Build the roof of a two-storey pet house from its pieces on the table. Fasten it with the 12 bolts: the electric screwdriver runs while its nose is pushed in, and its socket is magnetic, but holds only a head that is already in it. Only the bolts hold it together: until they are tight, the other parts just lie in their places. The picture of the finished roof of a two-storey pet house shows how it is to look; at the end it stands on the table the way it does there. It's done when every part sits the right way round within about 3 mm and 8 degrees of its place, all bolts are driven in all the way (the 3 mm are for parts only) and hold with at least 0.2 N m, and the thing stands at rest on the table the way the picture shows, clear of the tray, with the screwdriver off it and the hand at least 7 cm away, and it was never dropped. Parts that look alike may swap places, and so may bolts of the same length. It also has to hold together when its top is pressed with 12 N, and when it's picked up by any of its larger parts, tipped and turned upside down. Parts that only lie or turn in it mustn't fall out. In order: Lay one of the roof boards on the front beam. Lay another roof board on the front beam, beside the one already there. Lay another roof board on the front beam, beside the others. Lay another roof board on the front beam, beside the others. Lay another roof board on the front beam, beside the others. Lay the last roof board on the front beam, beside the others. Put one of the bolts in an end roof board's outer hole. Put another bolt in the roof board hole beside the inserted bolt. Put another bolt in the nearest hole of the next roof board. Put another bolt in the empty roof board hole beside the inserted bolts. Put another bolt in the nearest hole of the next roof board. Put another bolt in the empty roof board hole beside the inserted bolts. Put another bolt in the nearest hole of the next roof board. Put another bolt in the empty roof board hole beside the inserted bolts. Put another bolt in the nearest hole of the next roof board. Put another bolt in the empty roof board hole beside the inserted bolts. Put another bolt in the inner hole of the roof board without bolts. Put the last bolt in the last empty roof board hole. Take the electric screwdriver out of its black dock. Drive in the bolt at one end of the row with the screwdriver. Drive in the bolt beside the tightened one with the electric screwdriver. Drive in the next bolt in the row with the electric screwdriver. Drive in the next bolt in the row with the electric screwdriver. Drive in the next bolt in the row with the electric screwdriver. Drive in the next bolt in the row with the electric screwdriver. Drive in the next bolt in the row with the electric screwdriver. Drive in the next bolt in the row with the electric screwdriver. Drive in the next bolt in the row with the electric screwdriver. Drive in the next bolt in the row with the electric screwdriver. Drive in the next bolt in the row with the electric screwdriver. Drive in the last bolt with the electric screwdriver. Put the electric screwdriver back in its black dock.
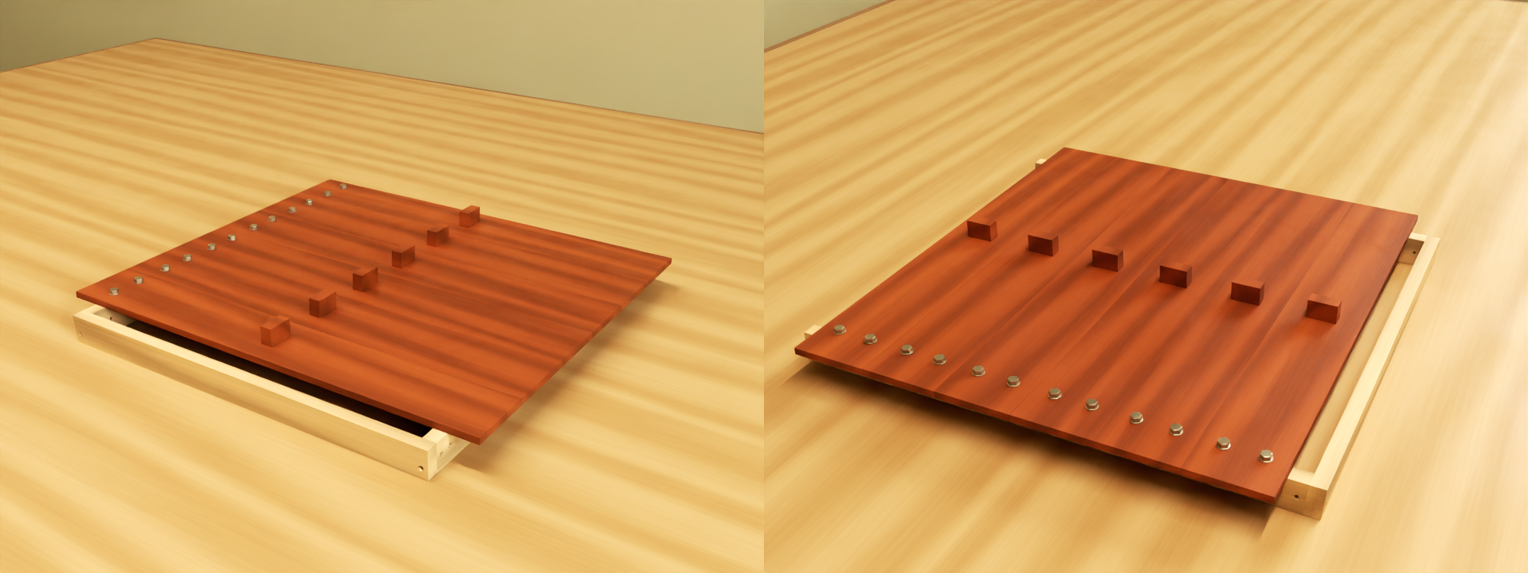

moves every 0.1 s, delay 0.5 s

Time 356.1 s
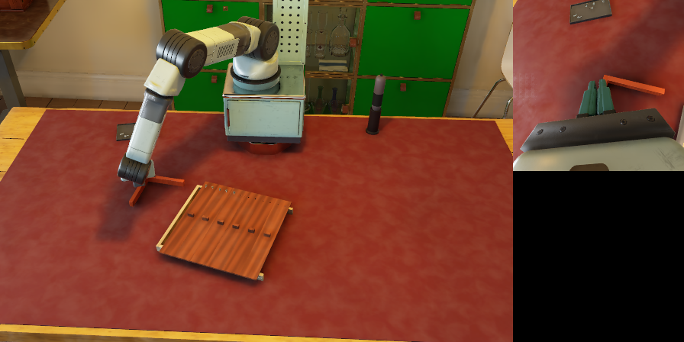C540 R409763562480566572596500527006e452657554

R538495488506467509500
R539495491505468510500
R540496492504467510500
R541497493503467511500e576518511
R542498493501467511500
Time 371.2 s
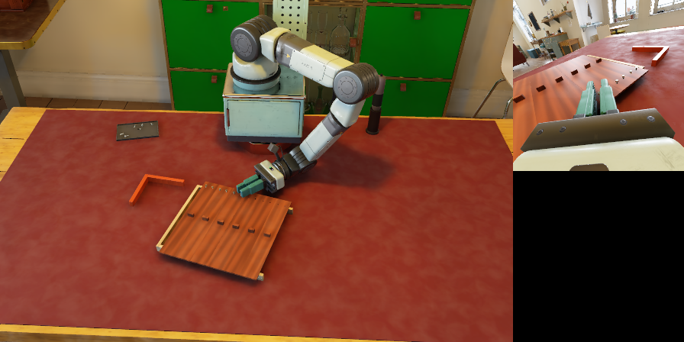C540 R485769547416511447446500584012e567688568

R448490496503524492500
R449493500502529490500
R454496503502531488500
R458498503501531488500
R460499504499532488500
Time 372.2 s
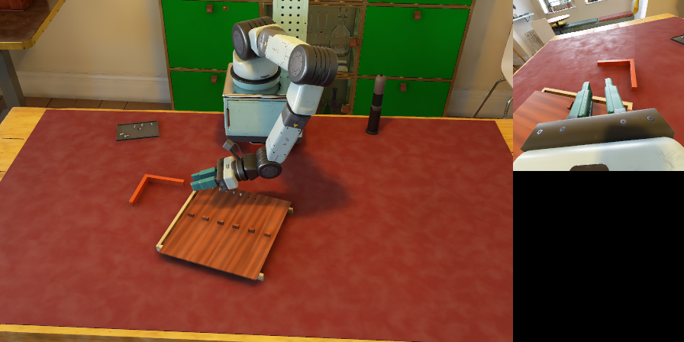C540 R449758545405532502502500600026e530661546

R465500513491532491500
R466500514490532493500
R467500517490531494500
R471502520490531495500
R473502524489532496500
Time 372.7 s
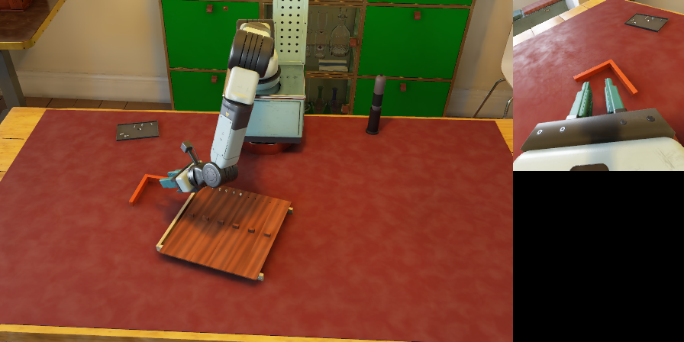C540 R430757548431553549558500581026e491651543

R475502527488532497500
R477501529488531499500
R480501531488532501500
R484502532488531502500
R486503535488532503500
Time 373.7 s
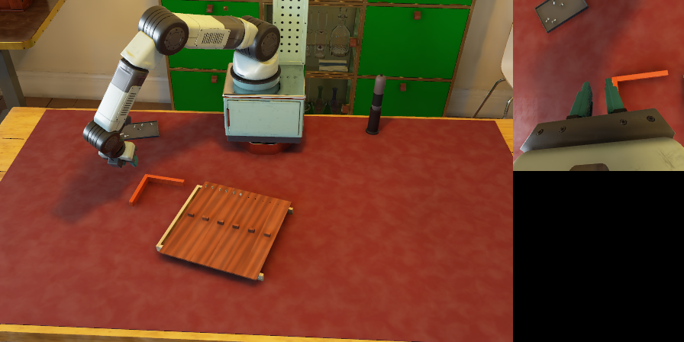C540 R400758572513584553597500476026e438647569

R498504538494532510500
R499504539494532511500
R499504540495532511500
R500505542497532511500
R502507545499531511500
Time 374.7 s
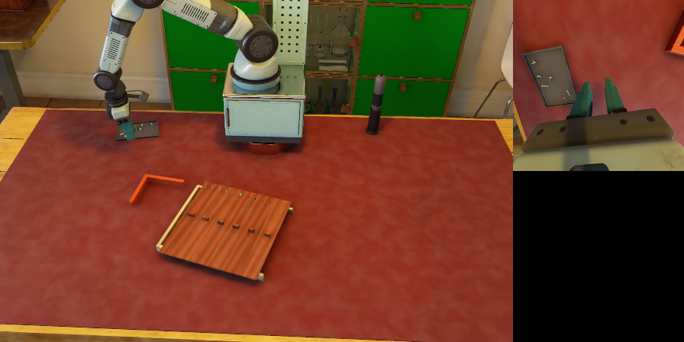C540 R394763613513599502513500401026e424633608

R502514513500502501500
R501510505
hold
R499501500
hold
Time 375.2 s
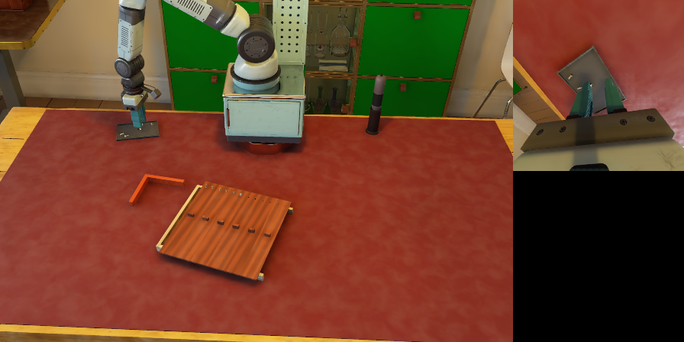C540 R396768637500600500477500403026e422633628

hold
hold
hold
hold
hold
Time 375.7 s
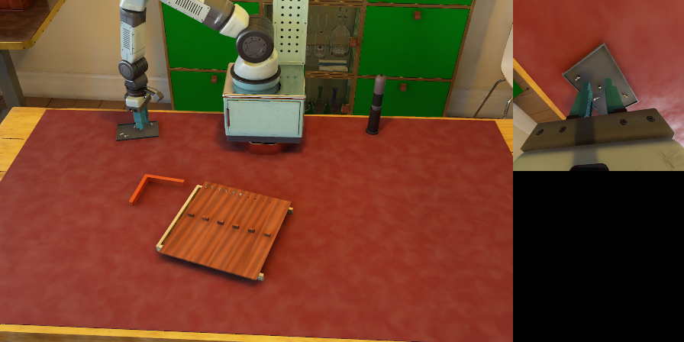C540 R397773640499600500475500403026e420636632

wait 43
R500500500500500500484
R500501500
R500502500
R500504500500501500500
R499506500
R499507500500501499500
R499508500500502499500
R500507500
R500506500
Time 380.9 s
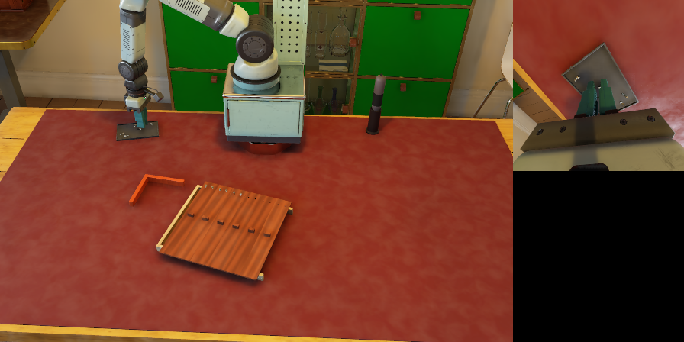C540 R396773640499600500475500403011e419636632

R500505500
hold
R500502500
R500501500500500501490
hold
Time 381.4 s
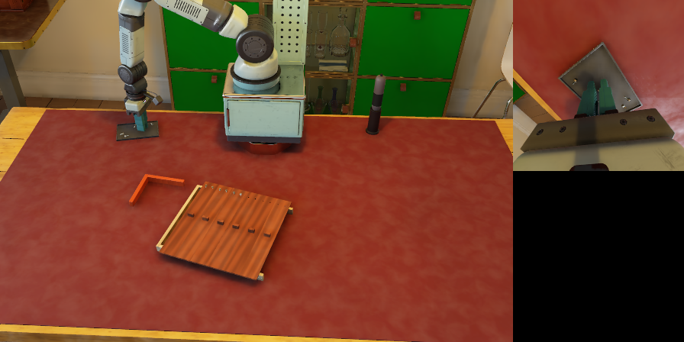C540 R396777640500600500472500404010e417640632

R500501500500500500500
hold
hold
hold
hold
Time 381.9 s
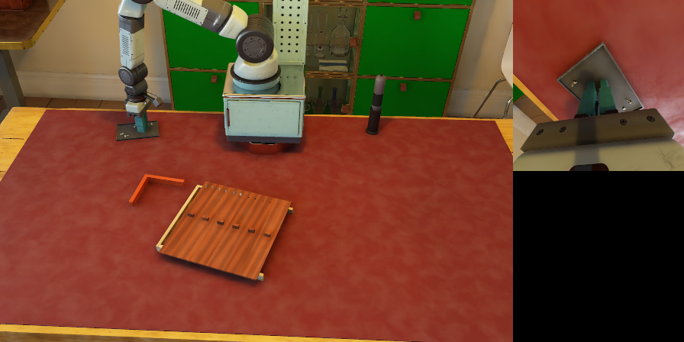C540 R396778640500600500472500404009e417641633

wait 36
R500499499
R500492498
R501484495500499500500
R506480483500496498500
R511481468500491496500
R516486458499483493500
R519491455499475491500
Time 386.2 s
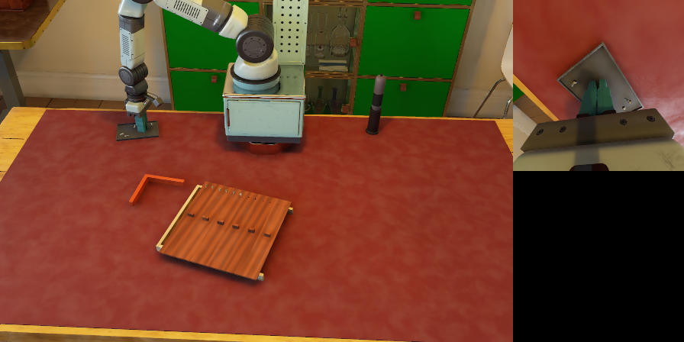C540 R396778640500600500472500404006e417641633

R521494457500470489500
R520496462501469488500
R520497467502469488500
R520497469504469488500
R521497471506469489500
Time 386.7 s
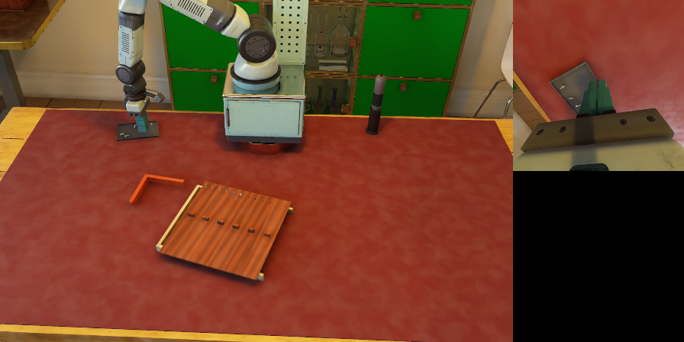C540 R402769626507600500491501400006e422633621

R522498470507467489500
R521498471508467490500
R519498473508469492500
R520497474509468493500
R521497475511468494500
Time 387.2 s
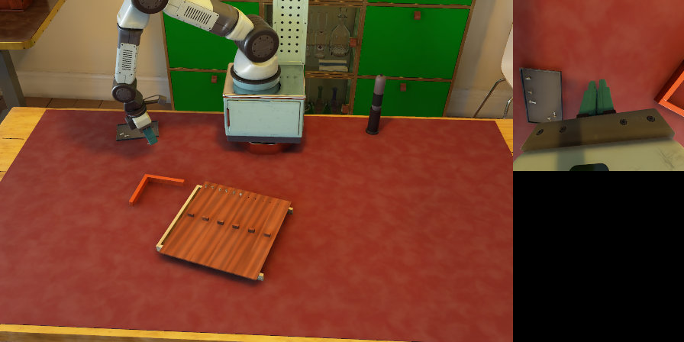C540 R413767607525596514547501412006e427634600

R522497475512468495500
R523498475512468496500
R523498475512468498500
R522497476512468500500
R522496476512468501500
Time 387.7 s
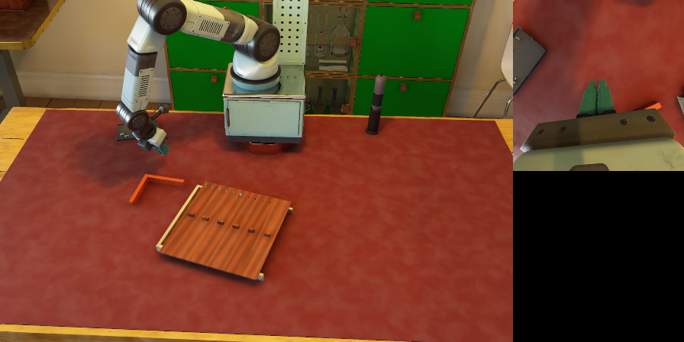C540 R424765592522587543589500454006e439638576

R522496476511469502500
R524496476511469504500e559510479
R525496477511468505500
R526495477511467507500
R526495477509469508500
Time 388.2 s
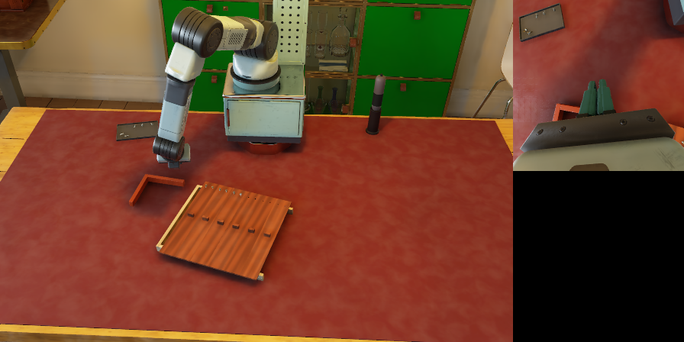C540 R437764579491574567599500513006e463643554

R528495477508469508500
R530495478508468509500
R530495479507468511500
R531496478505468512500
R535497478503467512500
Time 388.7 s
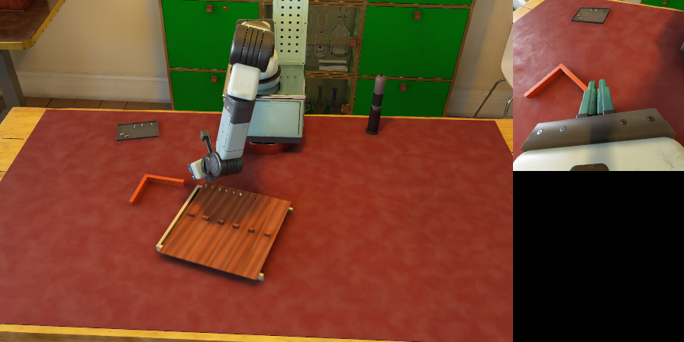C540 R450762567446557562575501566006e496649544

R537497479502469511500
R541500480501473510500
R544505481500477509500
R539509485500485506500
R532512489500491503500
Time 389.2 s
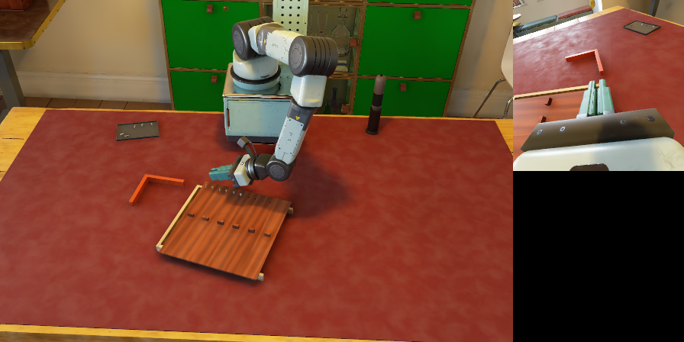C540 R466759555410537523525500597006e534657548

R518514494500496501500
R508514498
R502508500
R501503500
hold
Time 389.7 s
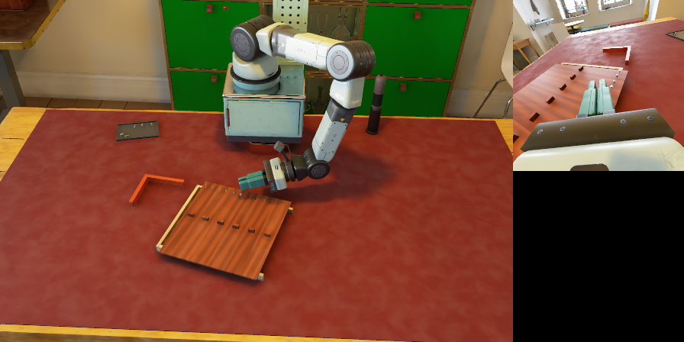C540 R487761546404523486485500599006e560668563

hold
hold
hold
hold
hold
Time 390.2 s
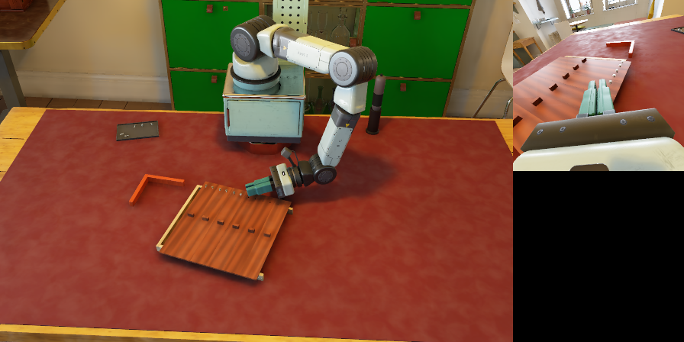C540 R491766545404522483483500598006e563673564

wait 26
R499502500
R499503500
R500503500
R500503500
R500503500
R500503500
R501503501
R500502501
R500502500
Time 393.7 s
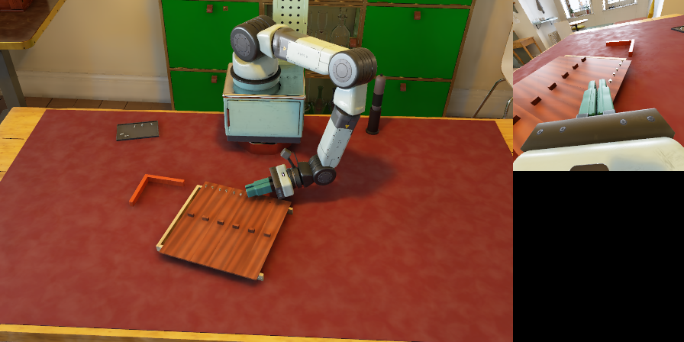C540 R491767545404522483483500599006e563674564

R500502500
hold
hold
hold
hold
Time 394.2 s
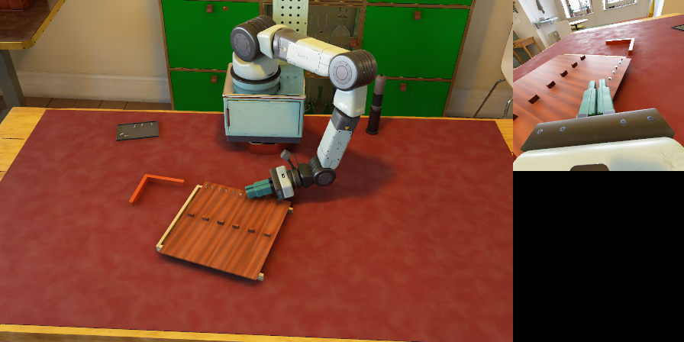C540 R491768545404522483483500599006e563676564

hold
hold
hold
hold
hold
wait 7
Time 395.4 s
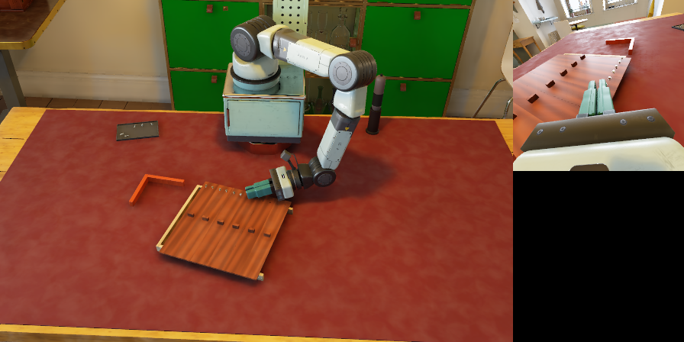C540 R491769545404522483483500599006e563676564

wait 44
R500501500
R501502500
R501502500
R500501500500500500515
R500501500500500500506
hold
hold
R500497500500500500508
R499488501
R496477502500502499500
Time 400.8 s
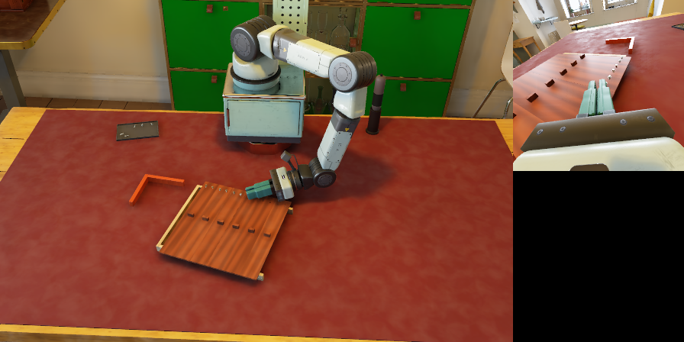C540 R491769545404522483483500599006e563677564

R487469505500507495500
R477467509500514491500
R470476515500521487500
R467487519499526484500
R468495520498530483500
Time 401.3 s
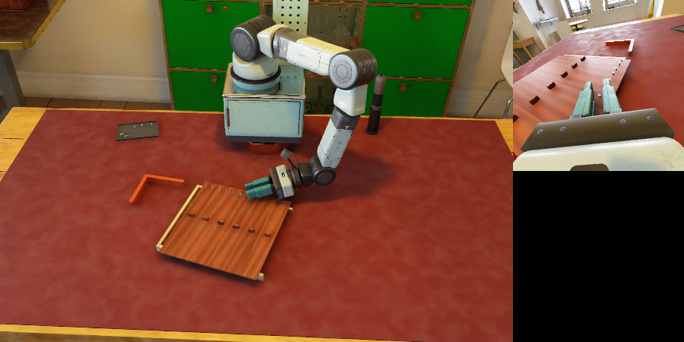C540 R491766546404522484483500599025e563675564

R472499518496531485500
R475501517495532487500
R476502516493533487500
R478503515492532488500
R478504515491532490500
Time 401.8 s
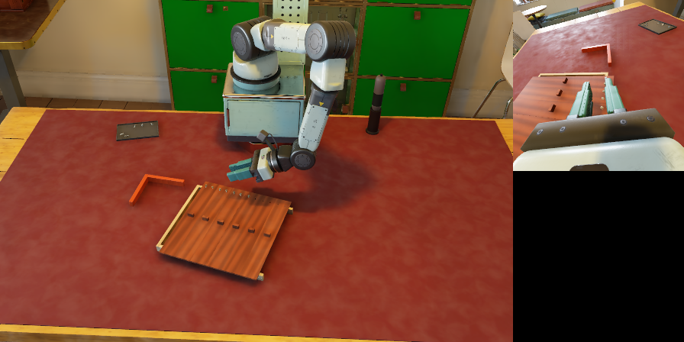C540 R477754552411543516518501598026e545651557

R479504515490532491500
R479504514488532492500
R477503514487533494500
R478503514487532495500
R479504514486531497500
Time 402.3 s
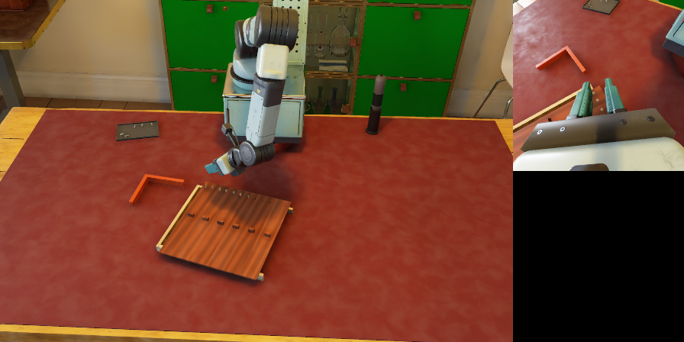C540 R465755560442564550566501575026e511639550

R479504514486531499500
R480504514486531500500
R479504514486532502500
R478504516487533503500
R478503515487532505500
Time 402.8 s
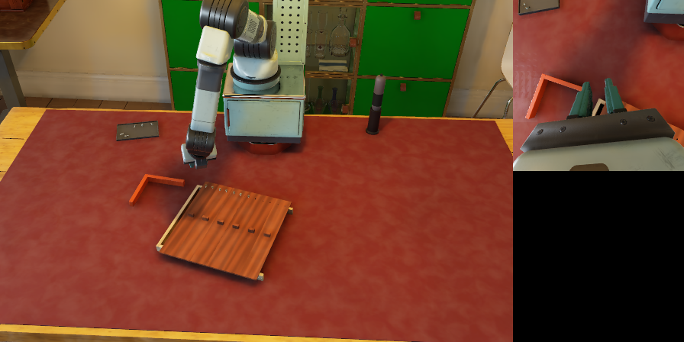C540 R452757568489583555598501519026e480632555

R477503517487532507500
R477503516488531508500
R477503517490532509500
R476502519491533510500
R477502521493533510500
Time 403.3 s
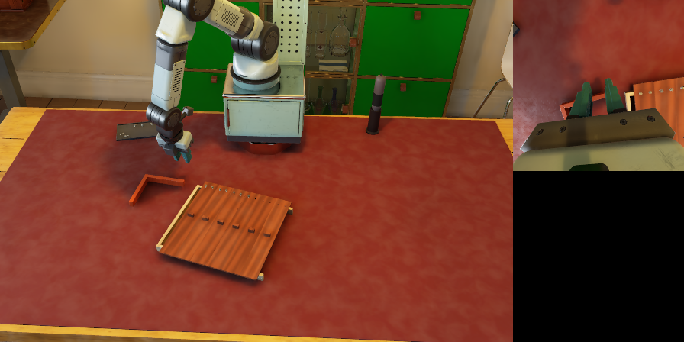C540 R440759576513594531592501460026e457627569

R478502522496532508500
R479502523498534506500
R479503525499535504500
R480503527500535502500
R481503528500535501500
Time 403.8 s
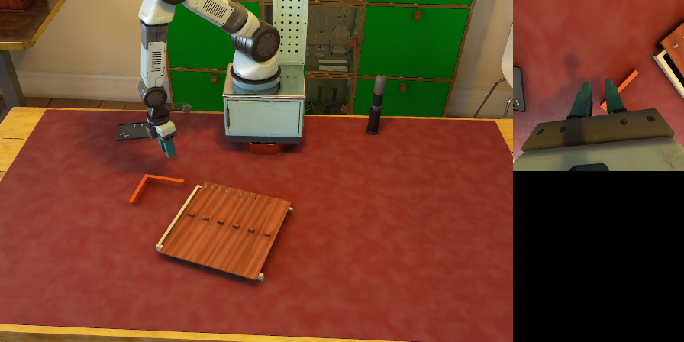C540 R427760585507600505553501415026e443623587

R482503527500534501500
R481503528500535500500
R483502528500535500500
R484502529500535500500
R485502529500534500500
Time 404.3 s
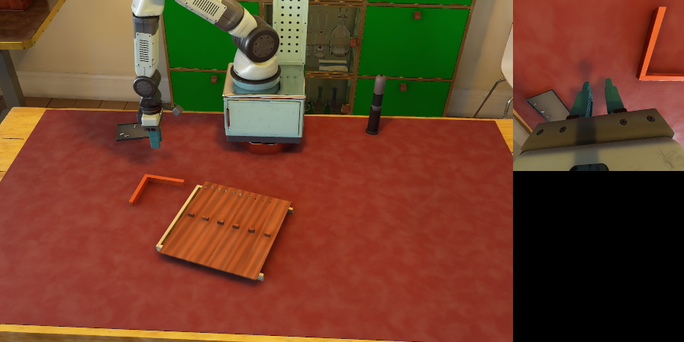C540 R416761598500600501492501400026e435623599

R485503530500535500500
R485504532500535500500
R485505536501534500500
R486506540500531500500
R486509543500527500500
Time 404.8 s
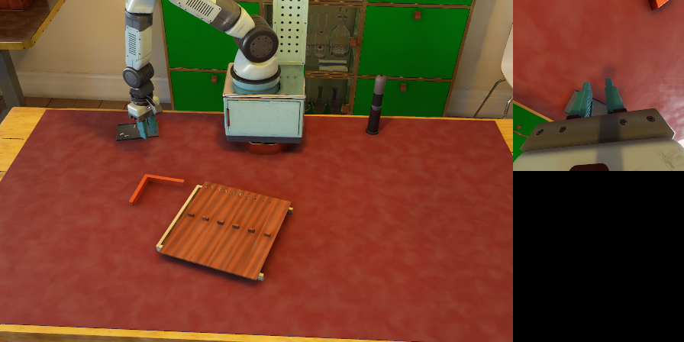C540 R407763612500600500438500422026e430626607

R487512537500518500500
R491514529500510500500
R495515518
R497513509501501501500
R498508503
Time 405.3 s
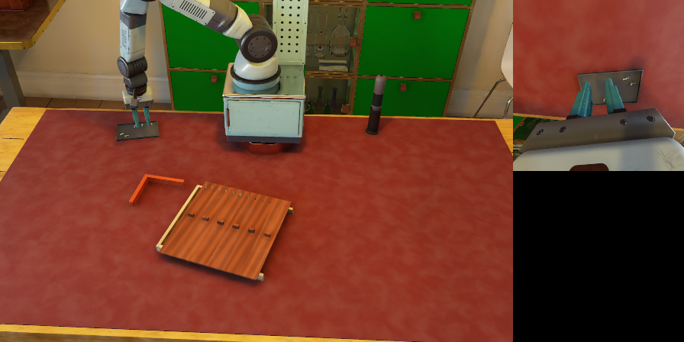C540 R398765633500600500402500479026e425631613

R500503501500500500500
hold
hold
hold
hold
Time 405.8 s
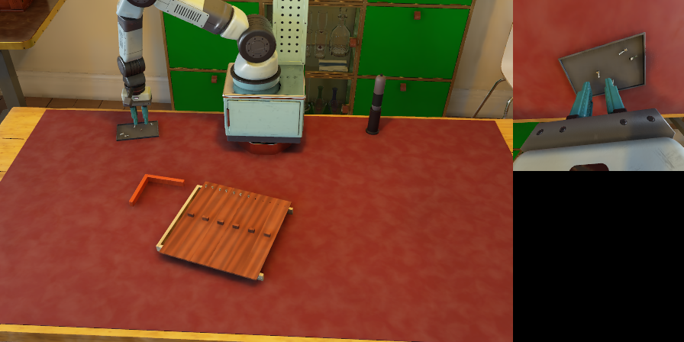C540 R395772644500600500400500492026e418638622

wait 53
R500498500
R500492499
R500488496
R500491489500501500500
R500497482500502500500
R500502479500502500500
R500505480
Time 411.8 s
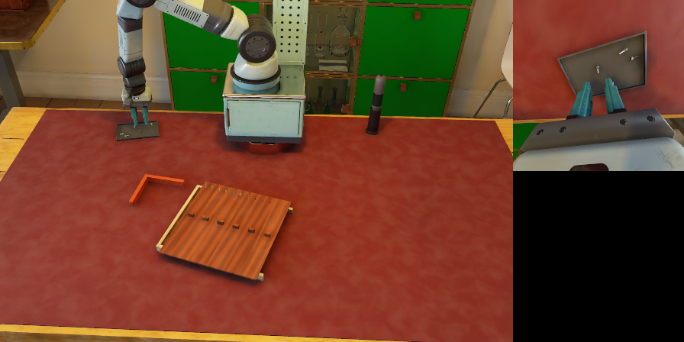C540 R395773644500600500400500492026e418639622

R500509487500501500500
R500510494
R500506498
hold
hold
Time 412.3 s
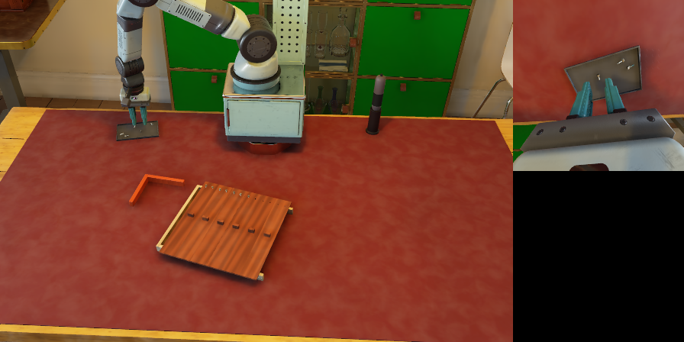C540 R395769638500600500400500494026e420636616

hold
hold
hold
hold
hold
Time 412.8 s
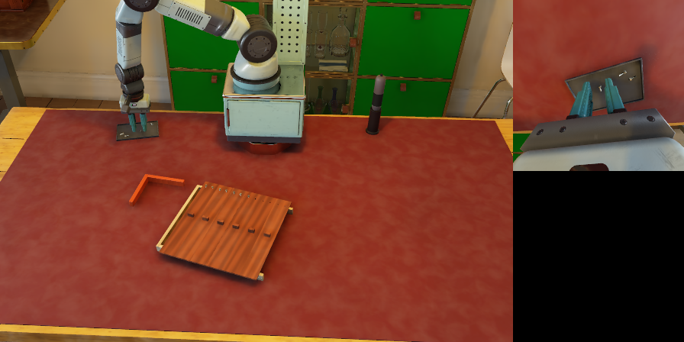C540 R395773634500600500400500495026e419638614

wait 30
R500501500500500500484
R500502500
R500503500
R500505500
R500507500499499500500
R500507500
R500507500
R500506500
R500505500
R500503500
